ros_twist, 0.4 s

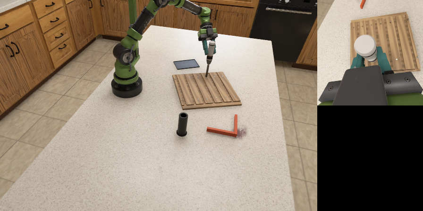R 403 230 179, 34 -64 -69, -88 -47 0, 33. Camera 465 -930 772, -22 72 -66, 95 30 1

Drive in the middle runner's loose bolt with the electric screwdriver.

twist: {linear: {x: 0.001, y: 0.001, z: -0.002}, angular: {x: 0.00, y: 0.00, z: 0.00}}
gripper: {position: 0.023}
